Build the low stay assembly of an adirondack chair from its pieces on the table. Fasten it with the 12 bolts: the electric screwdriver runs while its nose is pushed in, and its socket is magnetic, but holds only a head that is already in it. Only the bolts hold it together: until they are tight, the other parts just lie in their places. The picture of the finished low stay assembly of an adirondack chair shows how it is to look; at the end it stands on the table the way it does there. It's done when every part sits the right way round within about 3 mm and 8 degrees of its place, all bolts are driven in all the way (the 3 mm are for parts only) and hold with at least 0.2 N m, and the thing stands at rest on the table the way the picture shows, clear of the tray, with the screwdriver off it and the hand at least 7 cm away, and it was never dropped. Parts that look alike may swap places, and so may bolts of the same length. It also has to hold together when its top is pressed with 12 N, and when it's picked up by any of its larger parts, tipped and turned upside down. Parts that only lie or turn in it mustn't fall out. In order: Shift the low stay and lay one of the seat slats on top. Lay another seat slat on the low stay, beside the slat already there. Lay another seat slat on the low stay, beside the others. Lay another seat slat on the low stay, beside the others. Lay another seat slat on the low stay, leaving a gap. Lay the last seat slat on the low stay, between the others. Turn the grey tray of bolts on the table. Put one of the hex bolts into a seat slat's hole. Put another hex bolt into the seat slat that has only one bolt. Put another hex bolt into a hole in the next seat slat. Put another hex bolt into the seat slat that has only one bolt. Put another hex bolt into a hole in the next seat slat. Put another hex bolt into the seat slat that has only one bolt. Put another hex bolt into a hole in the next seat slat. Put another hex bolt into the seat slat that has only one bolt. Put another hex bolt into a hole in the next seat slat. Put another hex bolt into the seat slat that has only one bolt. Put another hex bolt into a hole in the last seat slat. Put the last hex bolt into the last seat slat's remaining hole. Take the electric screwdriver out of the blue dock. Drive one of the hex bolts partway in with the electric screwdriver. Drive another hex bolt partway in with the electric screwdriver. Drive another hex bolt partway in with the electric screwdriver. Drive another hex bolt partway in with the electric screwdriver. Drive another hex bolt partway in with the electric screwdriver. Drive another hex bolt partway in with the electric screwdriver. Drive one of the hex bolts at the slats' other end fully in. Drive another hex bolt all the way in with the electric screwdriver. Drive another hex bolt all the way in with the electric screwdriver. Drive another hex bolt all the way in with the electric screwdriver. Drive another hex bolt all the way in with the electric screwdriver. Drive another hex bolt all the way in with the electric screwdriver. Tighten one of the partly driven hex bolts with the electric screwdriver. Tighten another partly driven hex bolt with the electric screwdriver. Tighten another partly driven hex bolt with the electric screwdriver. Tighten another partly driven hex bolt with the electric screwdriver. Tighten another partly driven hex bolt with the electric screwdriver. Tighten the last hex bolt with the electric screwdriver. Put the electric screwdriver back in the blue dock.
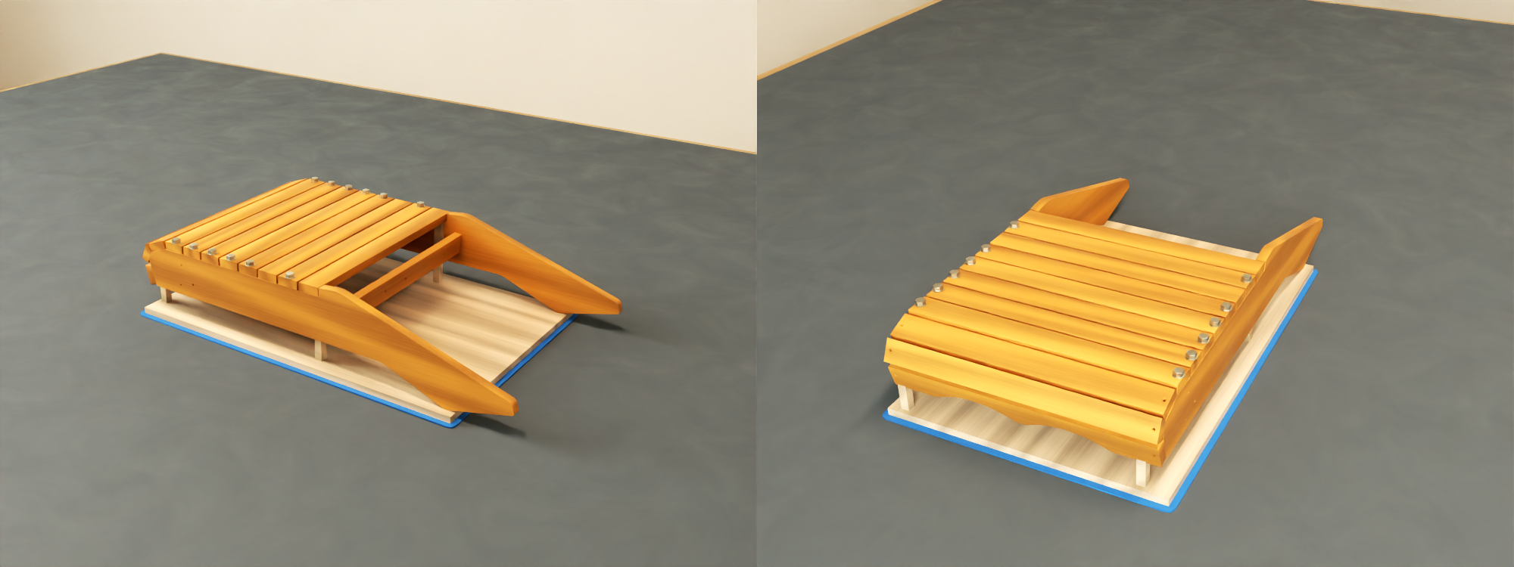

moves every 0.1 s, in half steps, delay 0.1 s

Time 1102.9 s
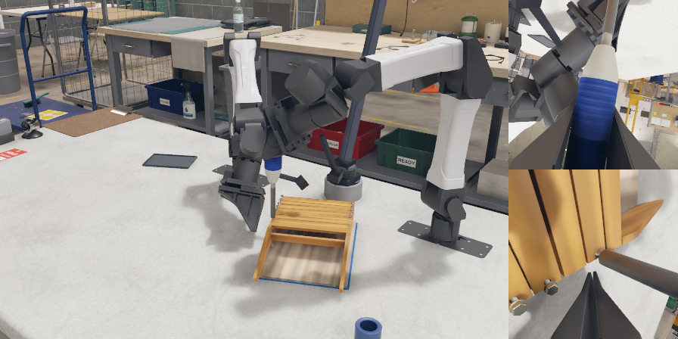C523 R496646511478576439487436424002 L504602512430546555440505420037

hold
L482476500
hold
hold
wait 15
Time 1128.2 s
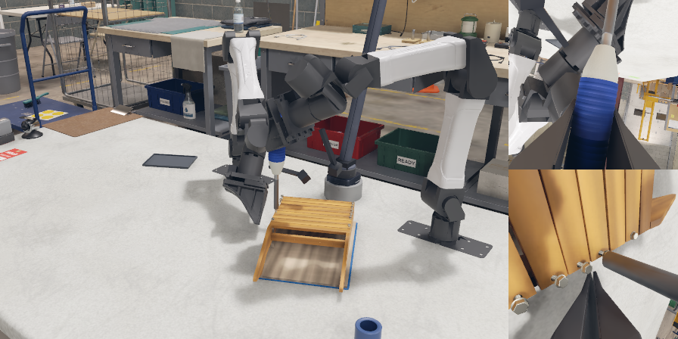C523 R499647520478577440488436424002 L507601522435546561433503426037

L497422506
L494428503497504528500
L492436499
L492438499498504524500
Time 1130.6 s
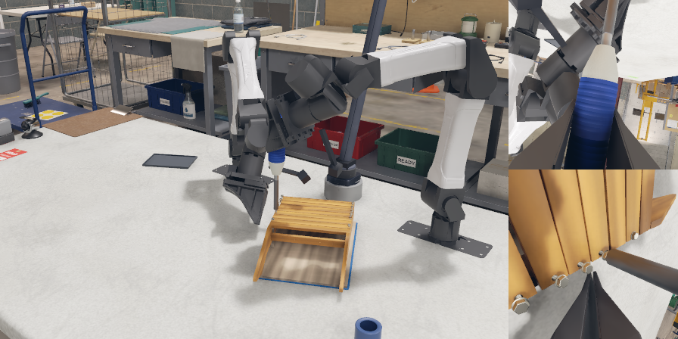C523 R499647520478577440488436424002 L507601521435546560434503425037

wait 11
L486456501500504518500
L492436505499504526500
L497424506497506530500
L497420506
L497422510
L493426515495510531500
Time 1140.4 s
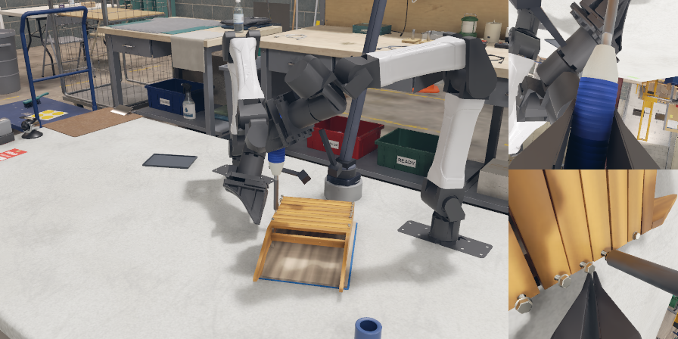C523 R499647521478577440488437424002 L507601521435546560433503426037

L486472503499504514500
L488484503501504508500
L490490503501502506500
L490494503500502504500
hold
R499500508500502500500
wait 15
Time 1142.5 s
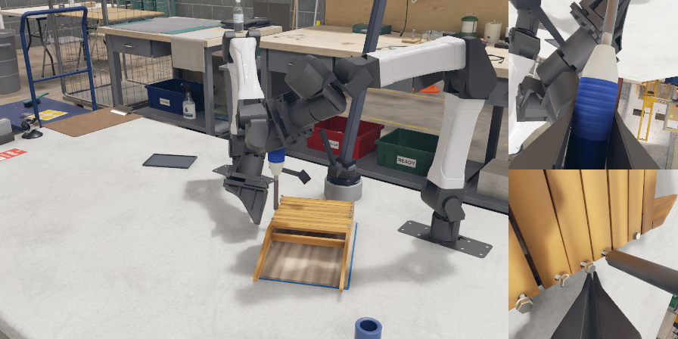C523 R499647521478577440488437424002 L507601521435546560433504426037

hold
hold
hold
L490492501
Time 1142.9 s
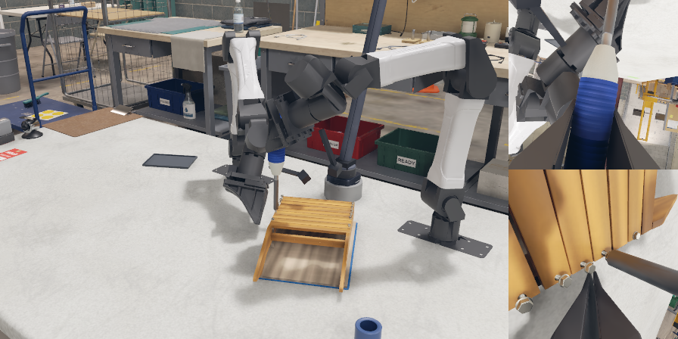C523 R499647521478577440488437424002 L507601521435546560433504426037

L490490501
L492494499
L494500499500502500500
L498510498502500496500
L502520498501500492500
L504526498501498490500
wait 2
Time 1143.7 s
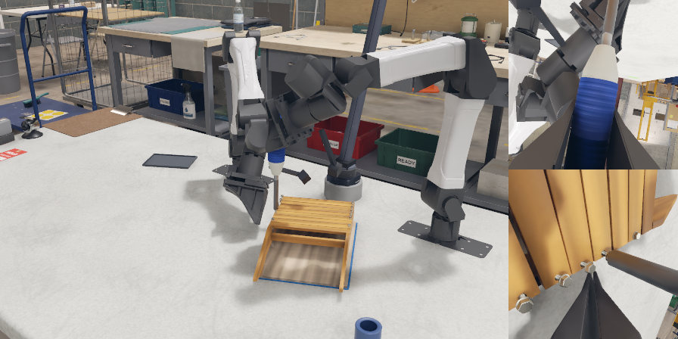C523 R499647521478577440488437424002 L507601521435547560433504426037

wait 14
R499498508
hold
hold
hold
hold
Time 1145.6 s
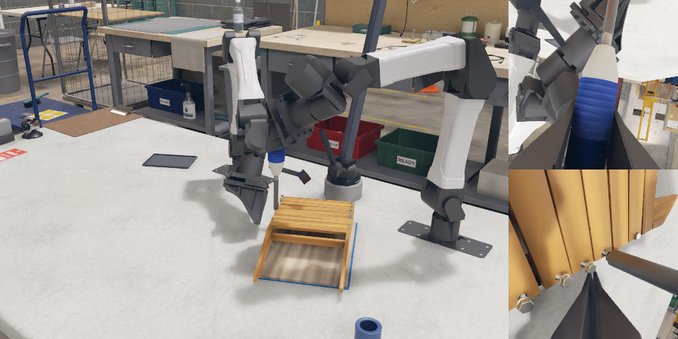C523 R499647521478577440488437424002 L507601521435547560433504426037

hold
hold
L504524498
L506520497
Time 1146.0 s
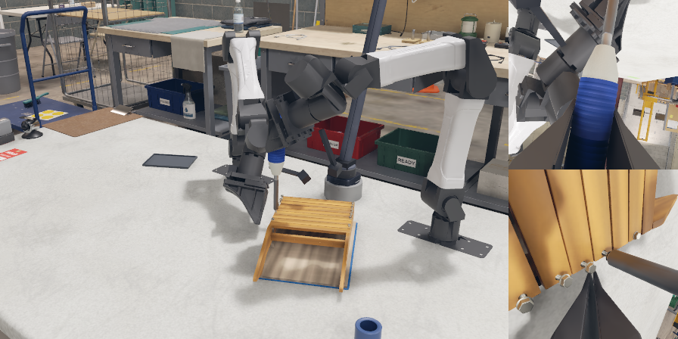C523 R499647521478577440488437424002 L507601521435547560433504426037

L508518495
L508530495501498486500
L508544495500498482500
L510552495500496478500
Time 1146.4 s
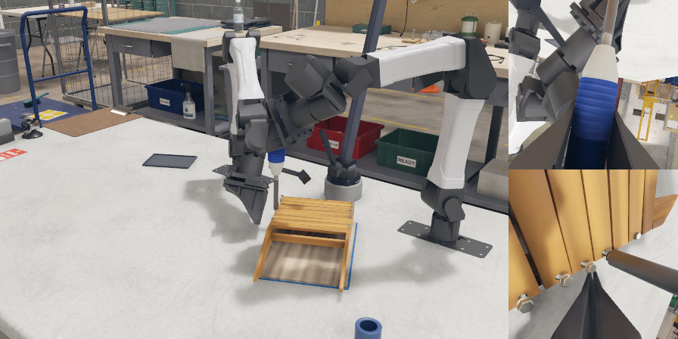C523 R499647521478577440488437424002 L507601521435547560433504425037

L512558495502496476500
L513562493501496474500
L513564493
L515562492501496474500
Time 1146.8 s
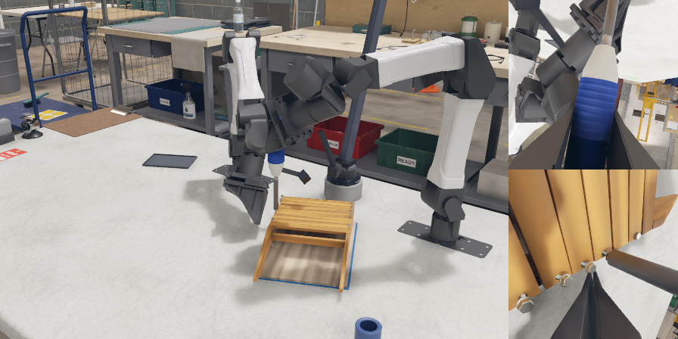C523 R499647521478577440488437424002 L507602521436547560434504425037

hold
hold
hold
hold
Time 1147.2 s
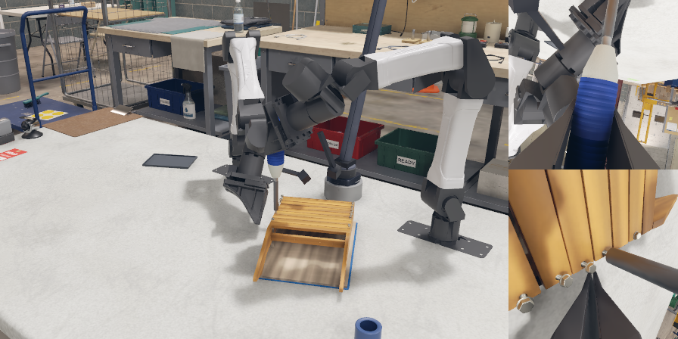C523 R499647521478577440488437424002 L506603521436548560434505425037

L516558494
hold
hold
hold
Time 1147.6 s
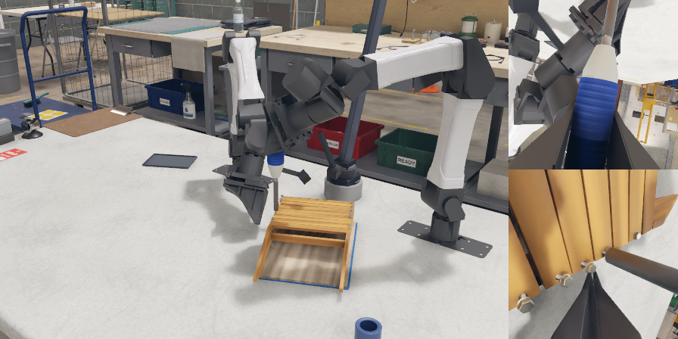C523 R499647521478577440488437424002 L506603521436548560434505425037

hold
hold
hold
L516556494499496474500
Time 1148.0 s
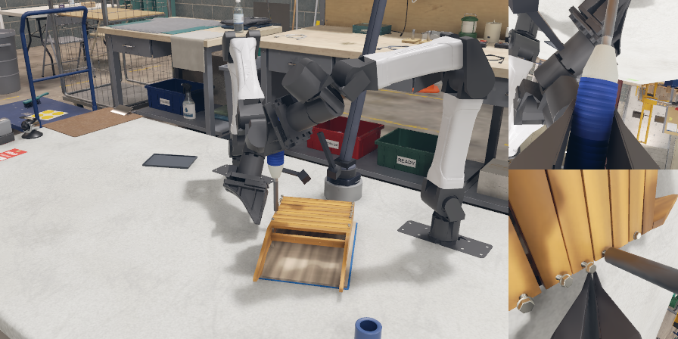C523 R499647521478577440488437424002 L506603521436548560434505425037

hold
L516556494
L516556494
hold
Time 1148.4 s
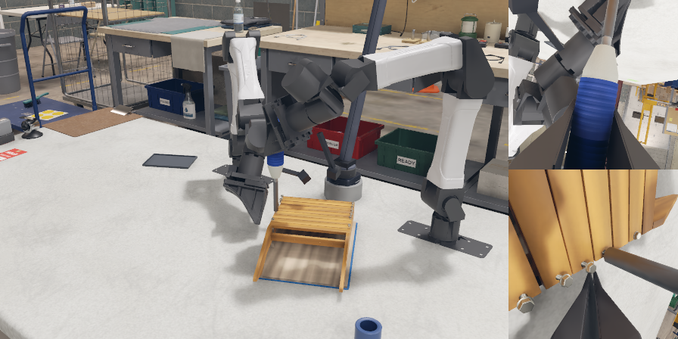C523 R499647521478577440488437424002 L506603521436548560433505426037

hold
hold
hold
hold
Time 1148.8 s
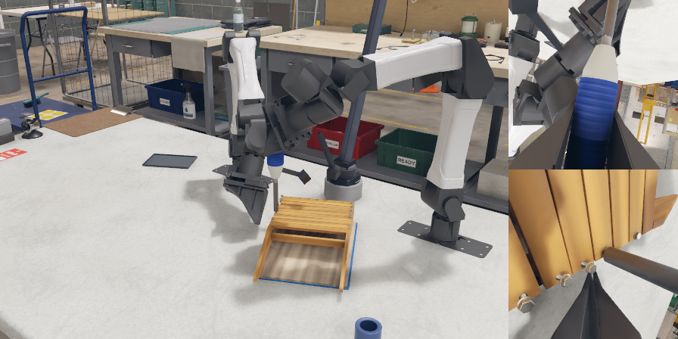C523 R499647521478577440488437424002 L506604521436548560433505426037

L515556492
hold
hold
hold
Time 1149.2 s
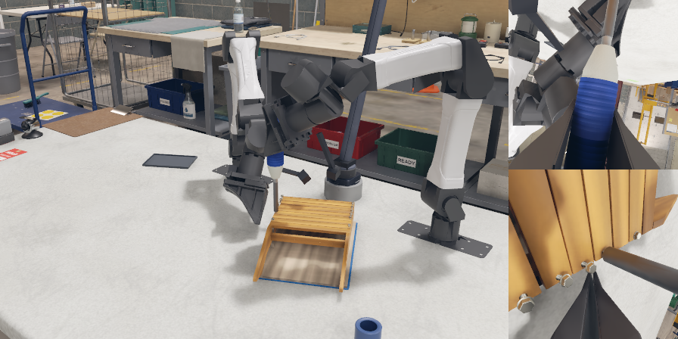C523 R499647521478577440488437424002 L506604521436548560433506426037

L516556494
hold
hold
hold
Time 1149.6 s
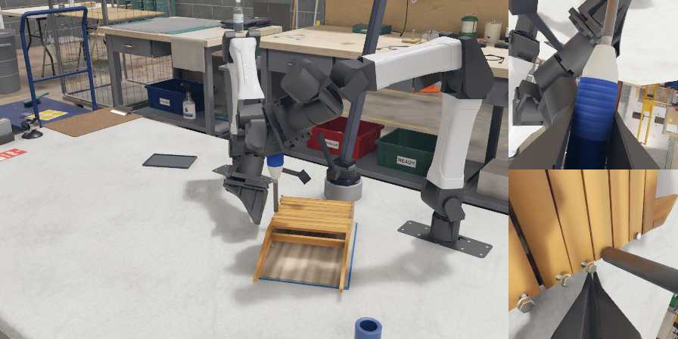C523 R499647521478577440488437424002 L506604521437548560433506426037

L515558492
hold
hold
L515558492
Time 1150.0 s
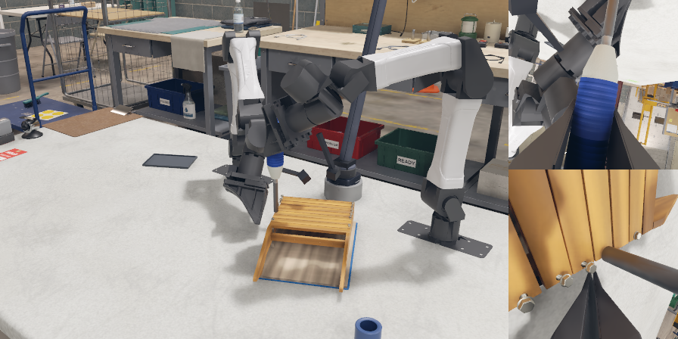C523 R499647521478577440488437424002 L506604521437548560433506426037

hold
hold
hold
hold
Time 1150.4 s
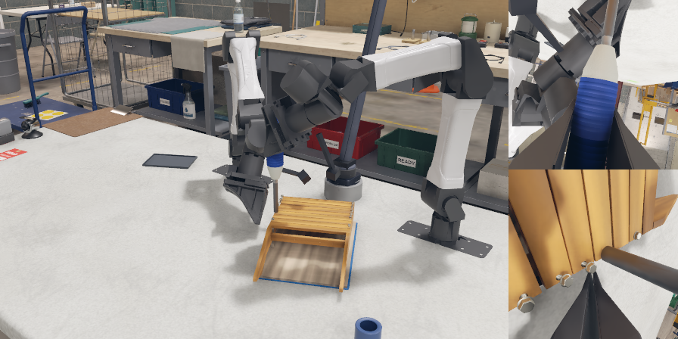C523 R499647521478577440488437424002 L506604521437548560433506426037

L515558492
hold
hold
hold
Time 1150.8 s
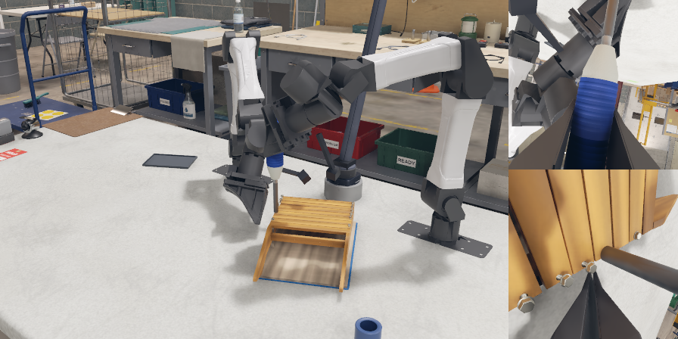C523 R499647521478577440488437424002 L506604521437548560434506426037

hold
hold
hold
hold
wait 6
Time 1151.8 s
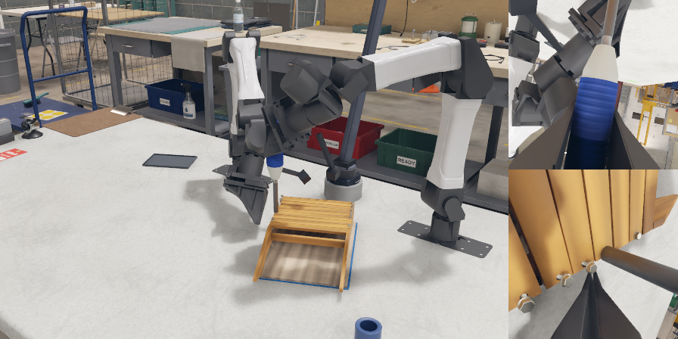C523 R499647521478577440488437423002 L506604521437548560434506426037

hold
hold
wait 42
L514544495500496482500
L506506499500498496500
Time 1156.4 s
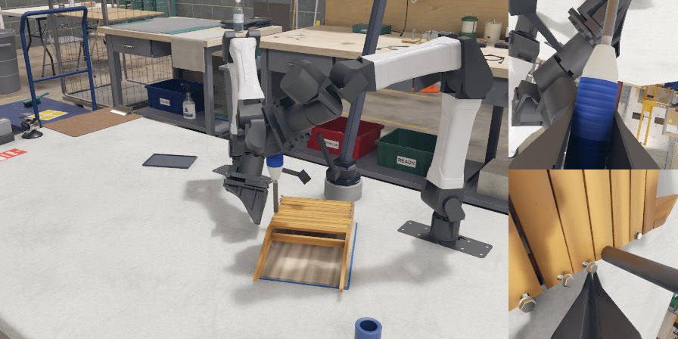C523 R499647521478577440488437423002 L506604521437548560434506426037

L498466504499502512500
L491430509499506526500
L485404512498508538500
L483392512498510542500
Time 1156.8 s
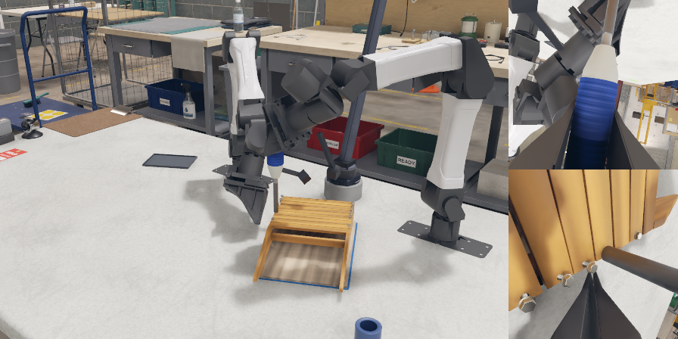C523 R499647521478577440488437423002 L506603521436547561433505426037

L481382512497510549500
L483378514
L485382514
L491394511496508543500
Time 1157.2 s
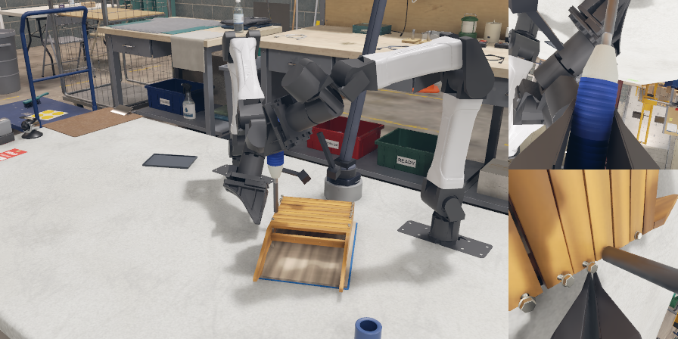C523 R499647521478577440488437423002 L506602521436547561433505426037

L495408509496506537500
L501420508497506528500
L505430508
L503432508496504524500
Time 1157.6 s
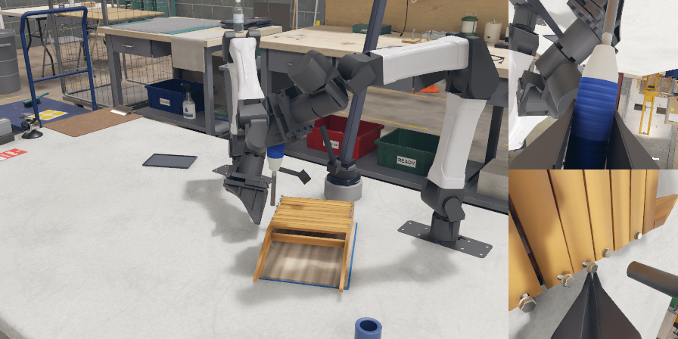C523 R499647521478577440488437423002 L506598521433544560433500426037

R499498508 L501426514497508528500
R499498514 L495406527496516539500
R502500520 L492394537495520545500
R503500526 L490396541497522545500
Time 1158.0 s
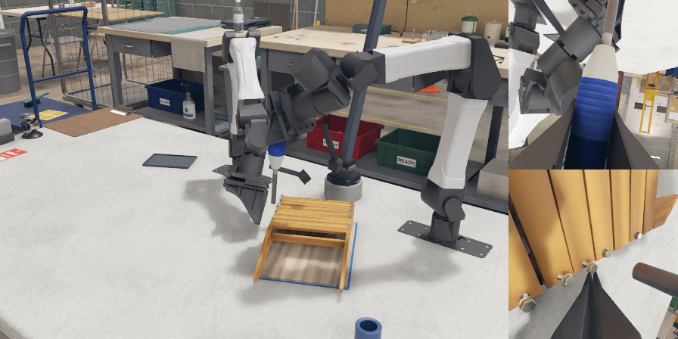C523 R499647521478577440488437424002 L507597522433543560433499426037

R505502530 L490406543496522541500
R505502530 L495428533499516528500
R505504528502502502500 L498456522500510518500
R503504526502502502500 L499482512501504506500
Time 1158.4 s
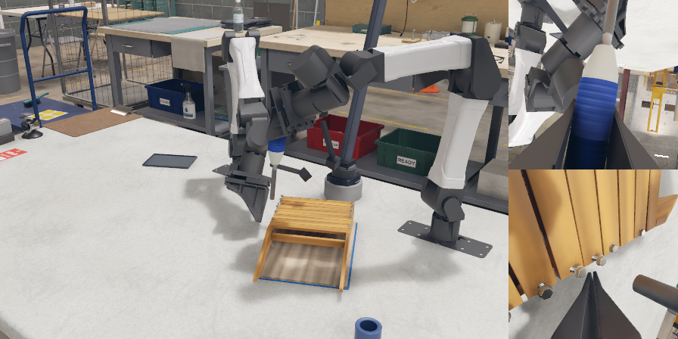C523 R500647523479576439488436424002 L507596525435542563430497429037

L499498510502502500500
R500504518 L501504512504502496500
L499506512
L497504512
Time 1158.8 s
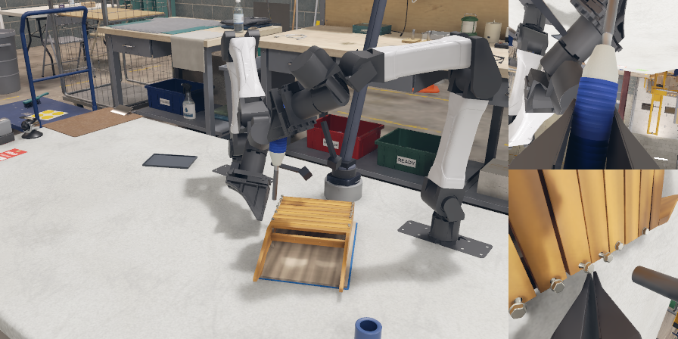C523 R501647525479576439488436424002 L508597525436544563430500429037

L495500511502502502500
hold
hold
hold
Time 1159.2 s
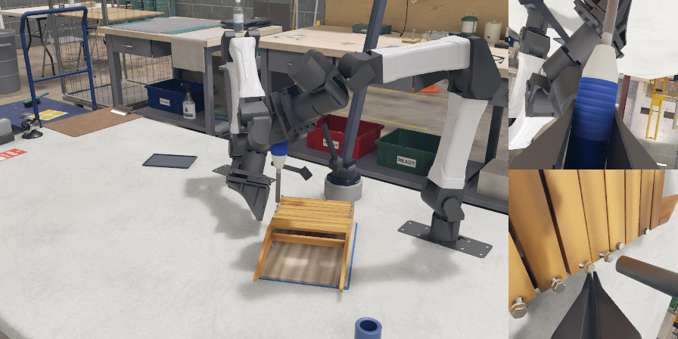C523 R501647525479577439488436424002 L509599526437545563430502429037

hold
L491488509
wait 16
L491480507
L490462505503504514500
L488450505504504518500
L488448505504504520500
L486448505502504522500
L487448507498508524500
L485446508497508526500
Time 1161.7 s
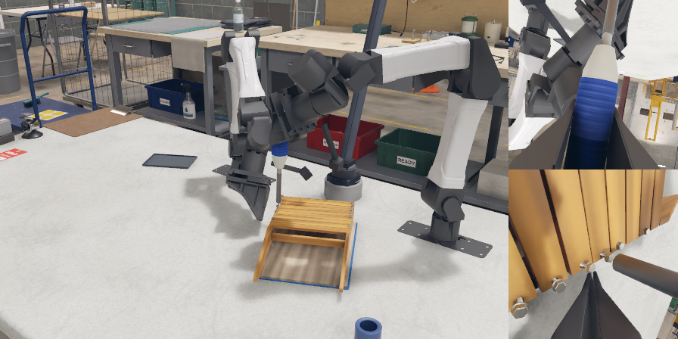C523 R501647525479577439488436424002 L509599526437545563430502429037

hold
L484450506496508524500
L482458504498508522500
L480466504498508518500
L478472502500506516500
L478476502499506514500
L478480502499506512500
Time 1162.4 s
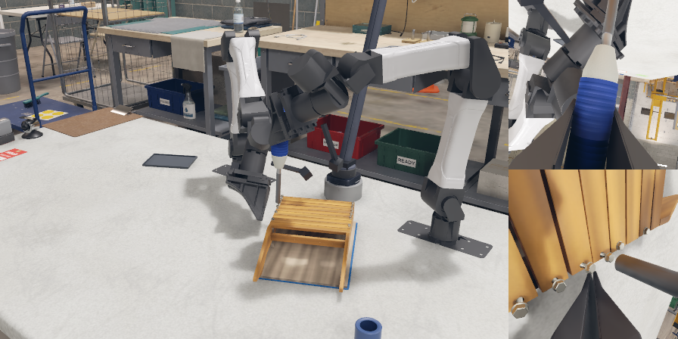C523 R501647525479577439488436424002 L509599526437545563430501429037

L478480502499506512500
hold
hold
hold
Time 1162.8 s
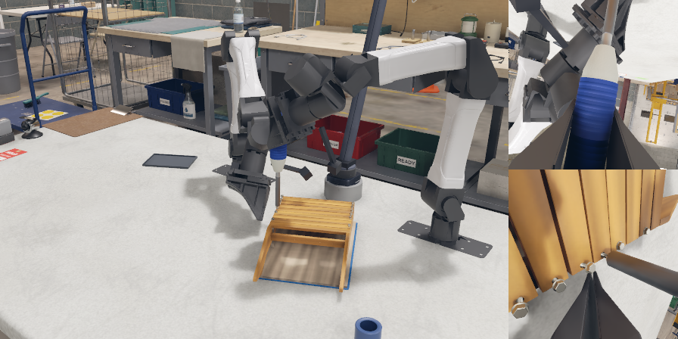C523 R501647525479577439488436424002 L508601526438546563429503429037

hold
hold
hold
hold
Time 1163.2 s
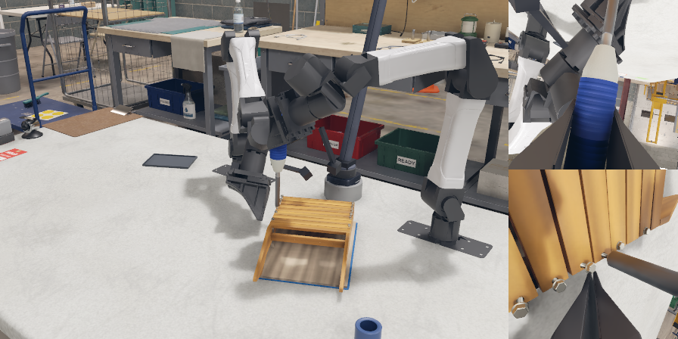C523 R501647525479577439488436424002 L508601526438546563429502429037

hold
R497504510
hold
hold
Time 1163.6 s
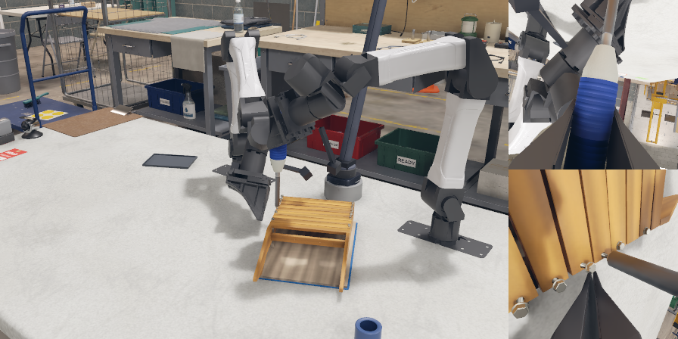C523 R501647525479577439488436424002 L508601526438546563429502429037

hold
hold
hold
hold
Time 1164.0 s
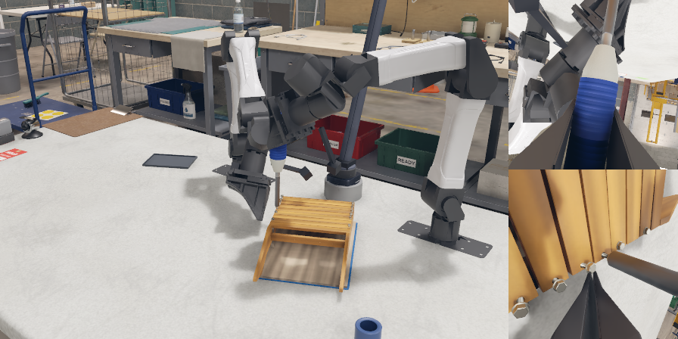C523 R501647525479577439488436424002 L508601526438546563429502429037

hold
hold
hold
hold
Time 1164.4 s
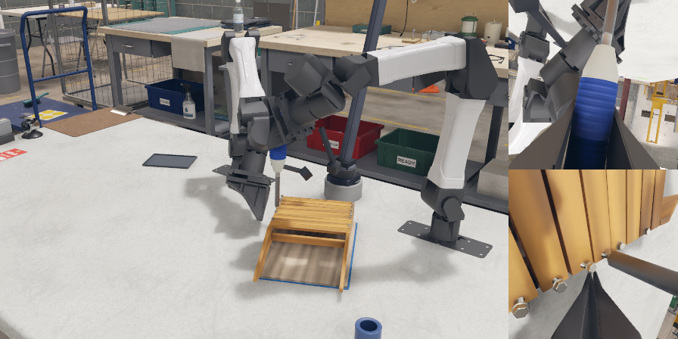C523 R501647525479577439488436424002 L508601526438546563429502429037

hold
hold
L486474503501504510500
L492482505503504506500
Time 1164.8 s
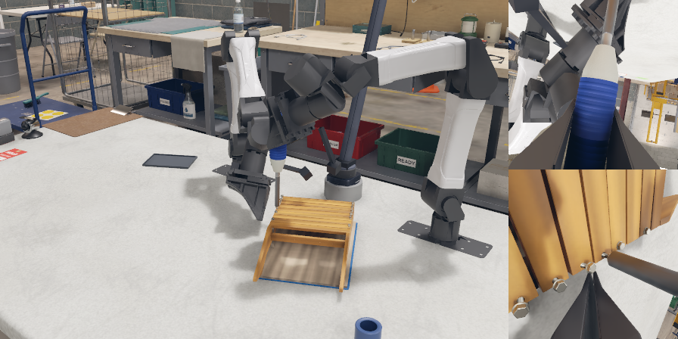C523 R501647525479577439488436424002 L508601526438546563429502429037

L495484507504502504500
L495484507506502503500
L495484507506502501500
hold
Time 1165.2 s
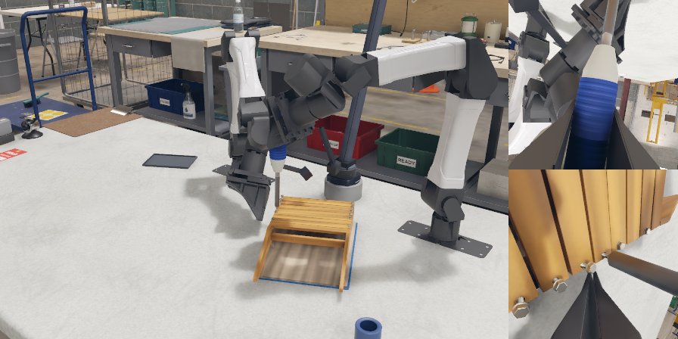C523 R501647525479577439488436424002 L508601526438547563429502429037

L495484509506500501500
L495484509508500501500
hold
hold
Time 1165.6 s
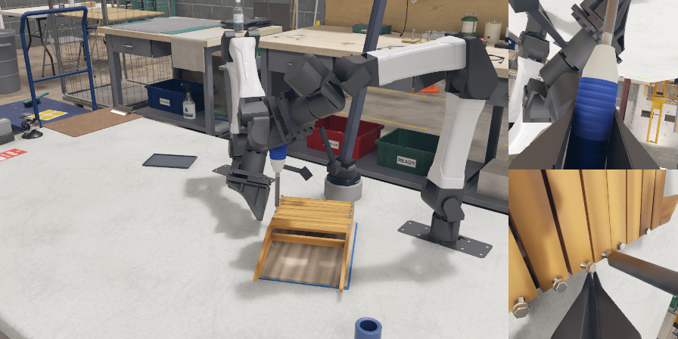C523 R501647525479577439488436424002 L508601526438547563429503429037

hold
hold
L495486507
L494486505504504504500
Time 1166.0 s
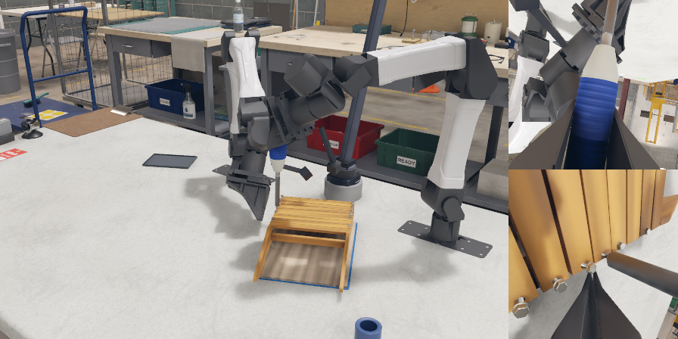C523 R501647525479577439488436424002 L508601526438546563430503429037

hold
L494486505503504506500
hold
hold
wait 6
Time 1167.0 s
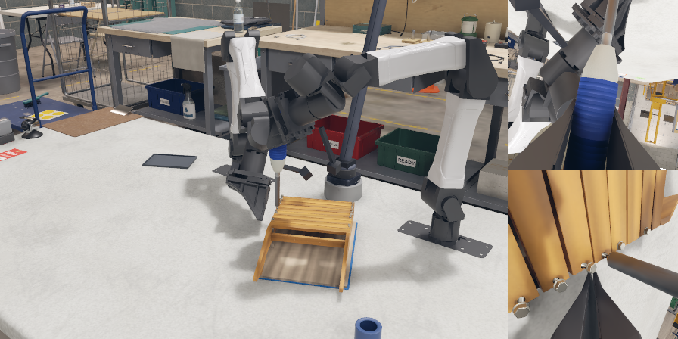C523 R501647525479577439488436424002 L508601526438546563430503429037

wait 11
L492484505
hold
L492484505504502504500
hold
L495484507
L495484507506502503500
hold
L495484507506500501500
hold
hold
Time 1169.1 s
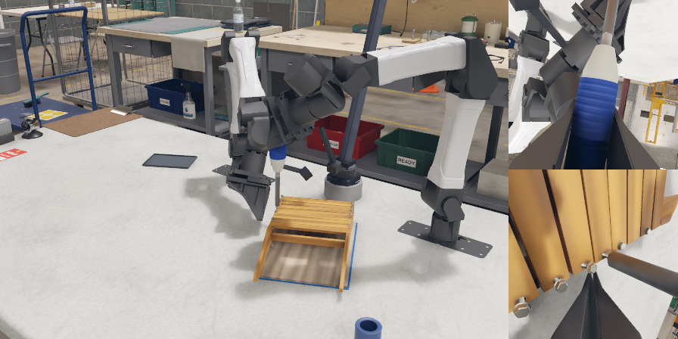C523 R501647525479577439488436424002 L508601526438546563430503429037

hold
hold
L494484505504502504500
L492484503503502506500
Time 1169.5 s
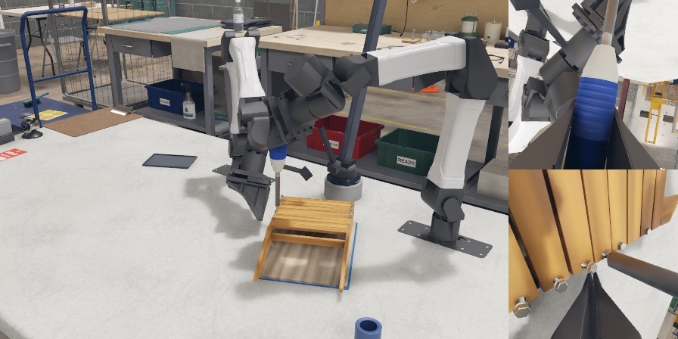C523 R501647525479577439488436424002 L508601526438546563430504429037

hold
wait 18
L492482505
L494458505502504516500
L495430507499504526500
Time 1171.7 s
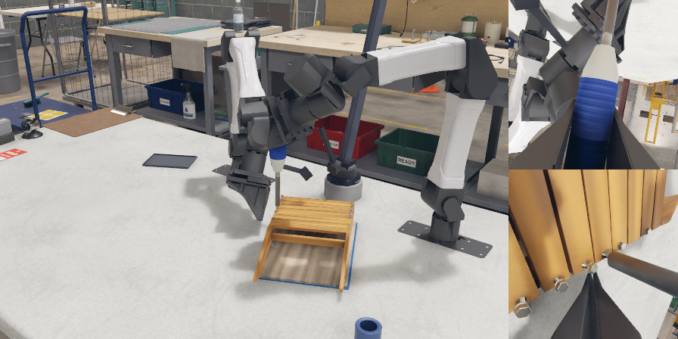C523 R501647525479577439488436424002 L508601526438546563430504429037

L497422506499506530500
hold
L497424510501506528500
L498428516503506526500
L496434517502506524500
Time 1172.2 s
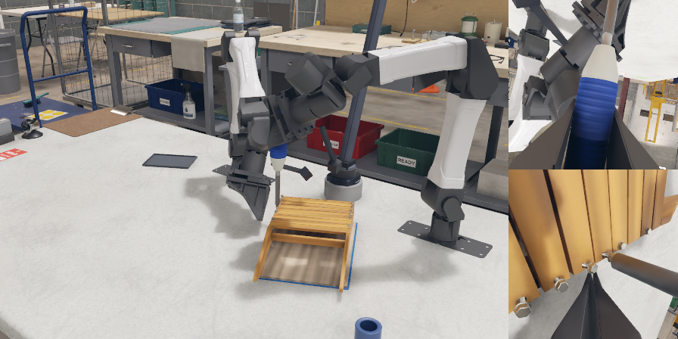C523 R501647525479577439488436424002 L508600526437546563430503429037

L494436517
L493436515499508526500
L491436513497510528500
L491436513495510529500
L491438513
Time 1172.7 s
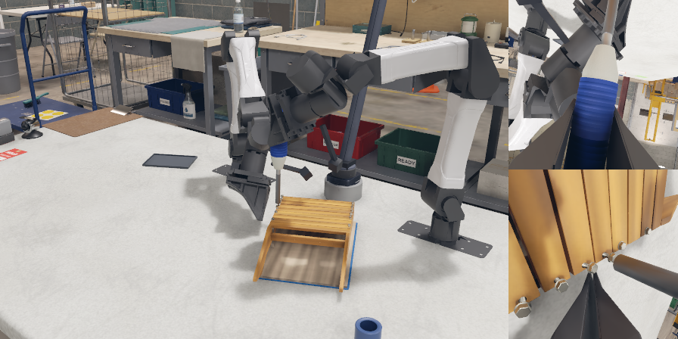C523 R501647525479577439488436424002 L508599526437545563430503429037

L487450511496510524500
L483462510498508520500
L481468508500508516500
L479474508499508514500
